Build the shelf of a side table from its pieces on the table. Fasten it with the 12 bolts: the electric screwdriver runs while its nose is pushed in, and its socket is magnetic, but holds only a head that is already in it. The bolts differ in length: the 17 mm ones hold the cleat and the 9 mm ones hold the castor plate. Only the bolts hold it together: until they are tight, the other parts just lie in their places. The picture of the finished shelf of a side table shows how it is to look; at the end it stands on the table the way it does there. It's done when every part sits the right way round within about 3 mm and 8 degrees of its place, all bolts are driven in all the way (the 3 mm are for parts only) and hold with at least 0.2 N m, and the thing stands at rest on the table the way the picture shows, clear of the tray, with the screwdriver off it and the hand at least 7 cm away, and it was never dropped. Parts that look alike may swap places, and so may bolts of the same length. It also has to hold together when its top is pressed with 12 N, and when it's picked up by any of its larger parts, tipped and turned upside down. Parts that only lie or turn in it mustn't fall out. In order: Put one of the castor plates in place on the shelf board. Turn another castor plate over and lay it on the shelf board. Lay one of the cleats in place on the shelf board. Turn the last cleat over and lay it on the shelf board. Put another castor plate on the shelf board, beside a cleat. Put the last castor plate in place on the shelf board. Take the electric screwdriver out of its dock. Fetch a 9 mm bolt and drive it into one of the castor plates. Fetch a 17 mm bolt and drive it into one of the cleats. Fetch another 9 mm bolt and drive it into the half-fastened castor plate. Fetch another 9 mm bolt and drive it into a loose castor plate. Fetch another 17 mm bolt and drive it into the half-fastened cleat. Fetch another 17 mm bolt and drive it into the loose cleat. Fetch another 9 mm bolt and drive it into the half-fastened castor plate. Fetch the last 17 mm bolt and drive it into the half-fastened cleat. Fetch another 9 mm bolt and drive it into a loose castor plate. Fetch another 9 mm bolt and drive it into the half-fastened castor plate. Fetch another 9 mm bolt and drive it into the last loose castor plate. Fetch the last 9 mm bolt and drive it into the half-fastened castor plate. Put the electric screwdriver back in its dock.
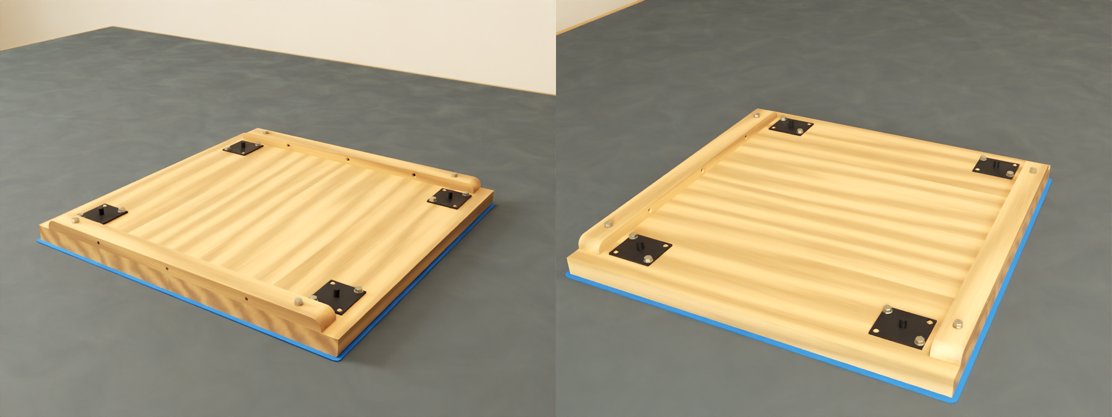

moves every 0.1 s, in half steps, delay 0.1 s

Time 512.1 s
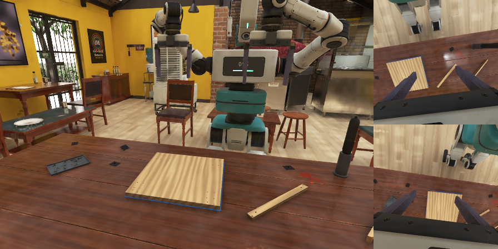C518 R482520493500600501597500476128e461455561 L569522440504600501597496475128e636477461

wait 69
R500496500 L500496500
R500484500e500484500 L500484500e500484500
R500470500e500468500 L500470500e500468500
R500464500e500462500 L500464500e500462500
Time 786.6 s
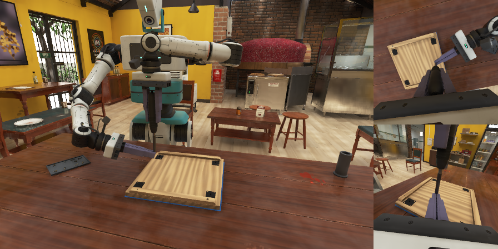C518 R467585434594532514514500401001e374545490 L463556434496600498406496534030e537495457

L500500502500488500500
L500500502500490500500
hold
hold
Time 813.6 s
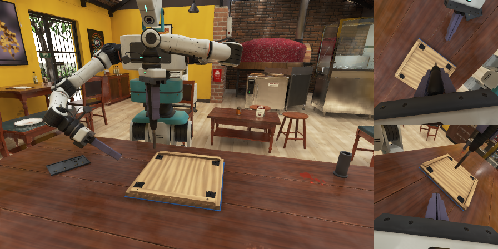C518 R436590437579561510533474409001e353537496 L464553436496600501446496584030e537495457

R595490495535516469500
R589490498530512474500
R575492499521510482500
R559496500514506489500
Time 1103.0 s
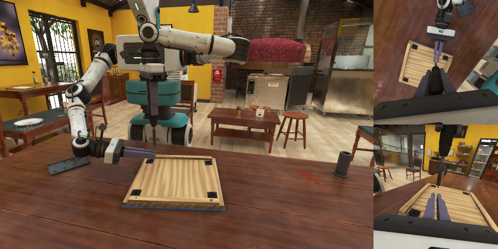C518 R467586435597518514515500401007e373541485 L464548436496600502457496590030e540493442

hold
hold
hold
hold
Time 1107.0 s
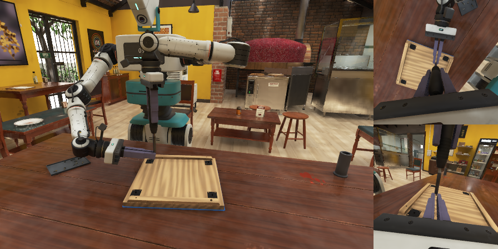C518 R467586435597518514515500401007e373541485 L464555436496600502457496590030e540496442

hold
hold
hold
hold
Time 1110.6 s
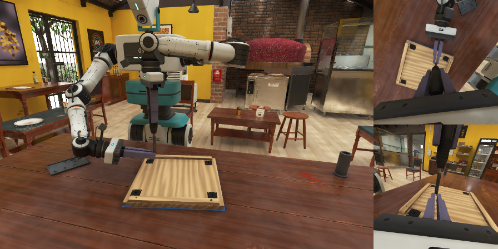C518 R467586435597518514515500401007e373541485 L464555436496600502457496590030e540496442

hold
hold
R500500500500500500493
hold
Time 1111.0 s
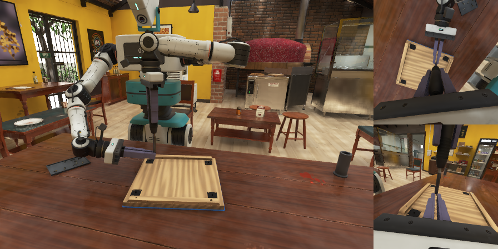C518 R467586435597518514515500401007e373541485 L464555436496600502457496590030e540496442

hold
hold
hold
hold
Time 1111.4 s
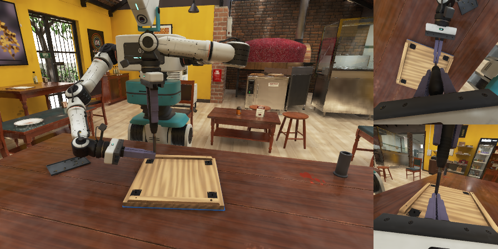C518 R467586435597519514514499401002e373541485 L464555436496600503457496590030e540496442

hold
hold
L498502498
L496502501
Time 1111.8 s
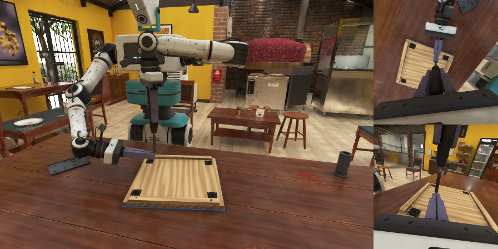C518 R467586435597519514515499401001e374541485 L465555436498600503457496590030e539496442

hold
hold
hold
L496500501
L496498501
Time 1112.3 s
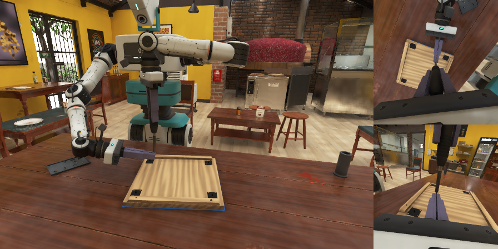C518 R467586435597519514514500401001e373541485 L465555436498600502457497590030e539496442

L496496501
L496494501
L496494501
L496492501
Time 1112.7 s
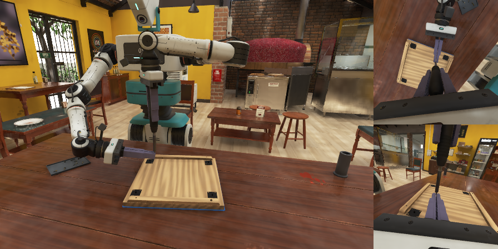C518 R467586435597519514515500401001e373541485 L465554437498600502457497590030e539495442

L496490499
hold
R500502502
L496494501
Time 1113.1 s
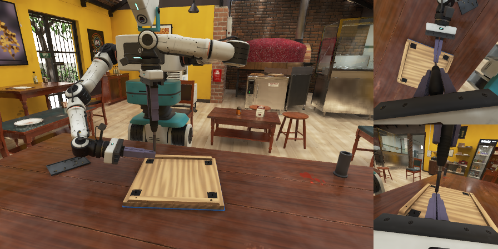C518 R467585435597518514515499401001e373541484 L465554436498600502457497590030e539495442

hold
hold
hold
hold
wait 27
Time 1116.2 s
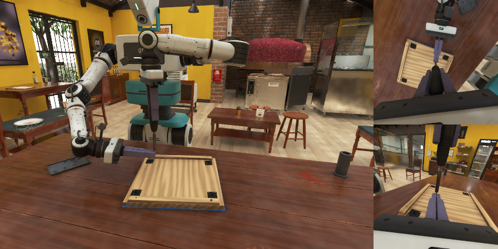C518 R467585435597518514515499401001e373541485 L465554437498600502457497590030e539495442

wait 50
R502504500500500500514
R502504500500500500507
hold
hold
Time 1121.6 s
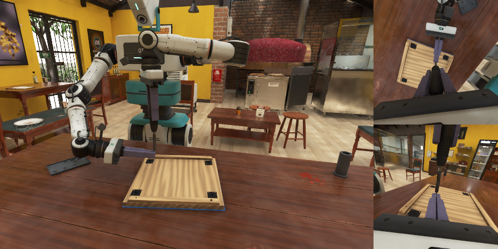C518 R467585435597517514515499401001e374541485 L465554436498600502457497590030e539495442

hold
hold
hold
hold
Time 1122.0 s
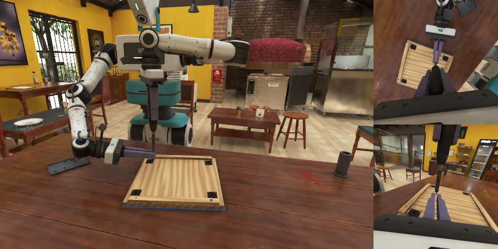C518 R467585435597518514515500401007e374541485 L464553437496600502457496590030e540495442

hold
hold
hold
hold
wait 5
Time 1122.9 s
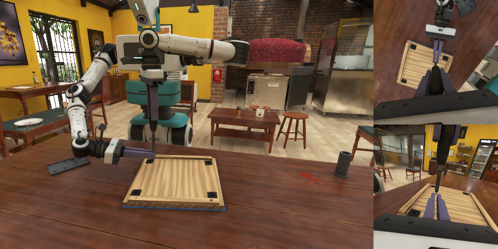C518 R467585435597518514515499401007e374541485 L464553436496600502457496590030e540495442

L502500498
L502502498
L500504500
L500504502
L502504502
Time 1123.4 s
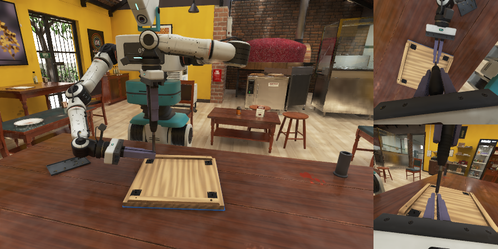C518 R467585435597518514515499401007e374541485 L464554436496600502457496590030e540495442

hold
L502500502
hold
hold
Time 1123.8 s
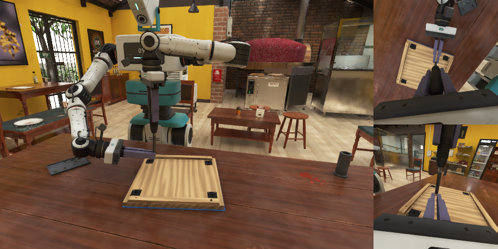C518 R467585435597518514515499401007e374541485 L465555436496600502457496590030e540496443

hold
hold
hold
hold
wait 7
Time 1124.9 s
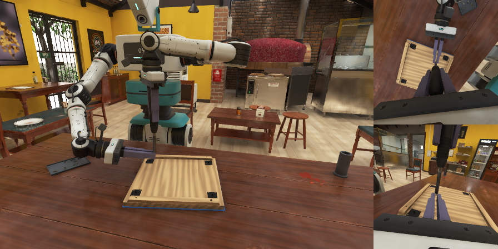C518 R467585435597518514515499401007e374541485 L465555436496600502457496590030e541496443

hold
hold
hold
hold
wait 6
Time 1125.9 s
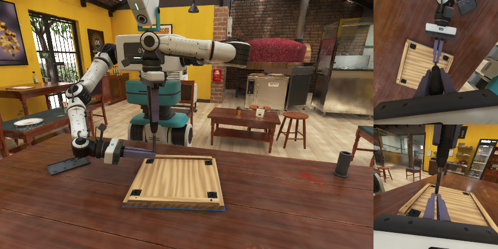C518 R467585435597518514515499401007e374541485 L465555436496600502457496590030e541496443

hold
hold
hold
hold
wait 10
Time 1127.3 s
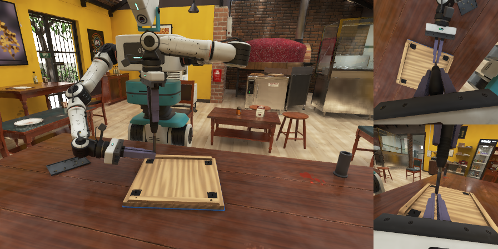C518 R467585435597518514515499401007e374541485 L465555436496600502457496590030e541496443

hold
hold
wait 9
R500500500500500500493
hold
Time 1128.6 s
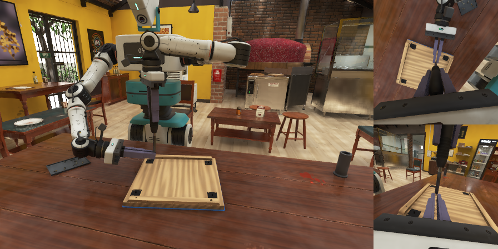C518 R467585435597518514515499401007e374541485 L465555436496600502457496590030e541496443

hold
hold
hold
hold
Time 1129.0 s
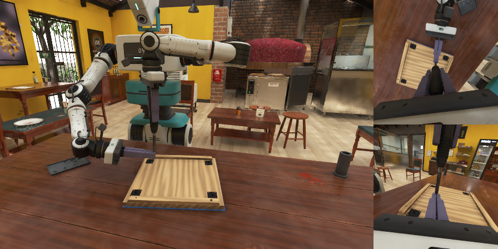C518 R467585435597518514515500401001e374541485 L465555436496600502457496590030e541496443

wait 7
L500496500
L500494500
L500490500
L500488500
L500490500
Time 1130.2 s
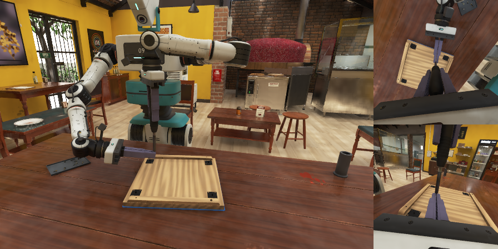C518 R467585435597518514515499401001e374541484 L465554436496600502457496590030e541496443

L500494500
L500492500
L500492500
L498494500
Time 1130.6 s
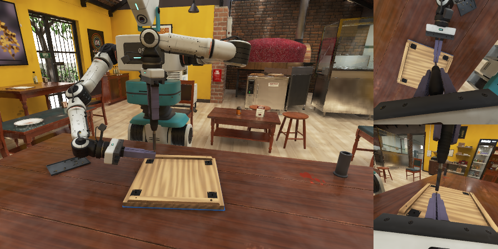C518 R467586435597518514515500401001e374541485 L465552436496600502457496590030e540495443

L498494502
hold
hold
hold
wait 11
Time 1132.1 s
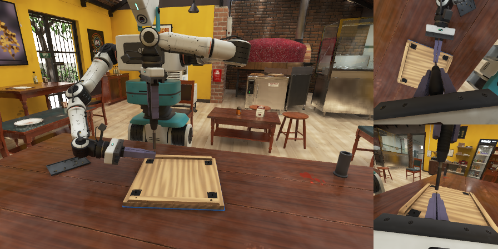C518 R467585435597518514515500401001e374541484 L465552437496600502457496590030e540495443

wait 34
L500498498500500498500
L500496498501498496500
hold
hold
hold
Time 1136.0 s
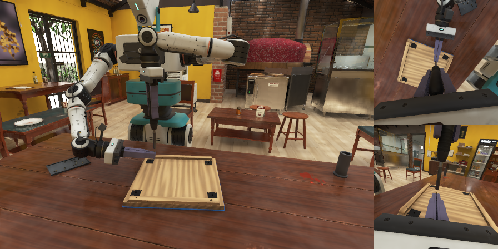C518 R467585435597518514515500401001e374541484 L465551436498600503456497590030e539494442

hold
L498498500
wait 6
L500500500
L500508500
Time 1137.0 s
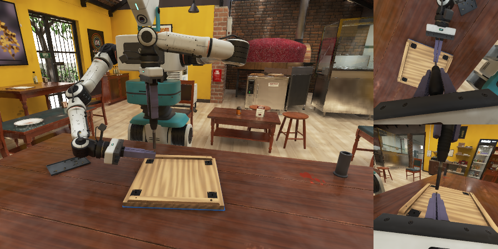C518 R467585435597518514515500401001e374541484 L465551436498600503456497590030e539494442

L500516498
L500512500
L500506500
hold
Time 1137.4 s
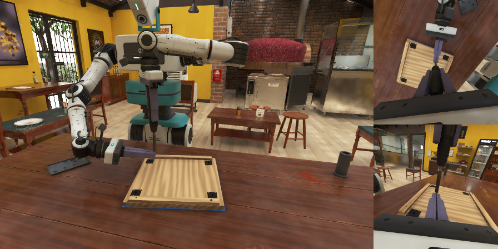C518 R467585435597518514515500401001e374541484 L464554436498600503456496590030e539495442

hold
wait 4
L500498502
L500500502
hold
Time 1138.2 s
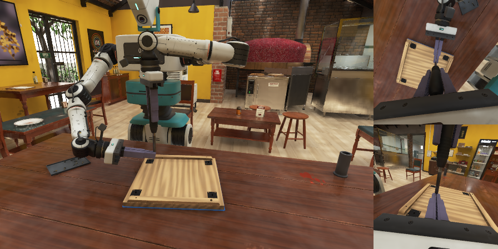C518 R467585435597518514515500401001e374541485 L464555436498600503456497590030e539496442

L502500500
hold
L500500500502500498500
hold
